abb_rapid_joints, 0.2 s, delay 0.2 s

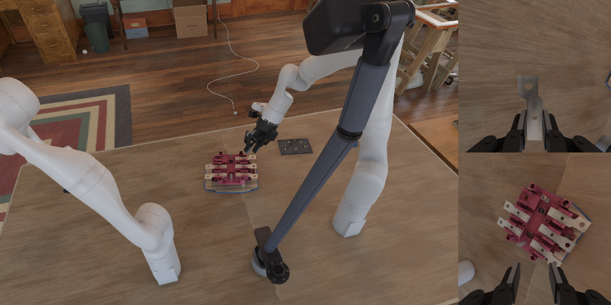R joints 46 15 26 120 -45 46 26, 358 -56 193, -1 43 -90, 26 -87 -42, 37. L joints -60 35 -17 100 -8 65 41, 355 539 140, -2 -43 -90, 13 -90 42, 19. Camera -408 223 989, 68 -17 -71, -25 -97 -1
T_ROB_R: MoveAbsJ [46.0,15.4,25.8,120.5,-45.1,45.7,25.8], vmax, fine, tool0;
T_ROB_R: g_MoveTo 37.4;
T_ROB_L: MoveAbsJ [-60.3,34.8,-17.5,100.4,-7.7,65.4,41.5], vmax, fine, tool0;
T_ROB_L: g_MoveTo 18.8;

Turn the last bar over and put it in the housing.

T_ROB_R: MoveAbsJ [38.0,16.6,30.2,121.2,-60.8,57.2,14.8], vmax, fine, tool0;
T_ROB_L: MoveAbsJ [-62.3,34.7,-25.7,103.5,-15.9,71.5,49.5], vmax, fine, tool0;
T_ROB_L: g_MoveTo 14.0;
